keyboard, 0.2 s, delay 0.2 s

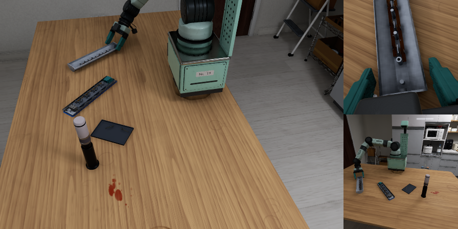R -316 826 1401, -47 71 -52, -75 0 67, 81. Camera 859, 1 70 72, 100 -2 0

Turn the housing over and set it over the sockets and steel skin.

> x23
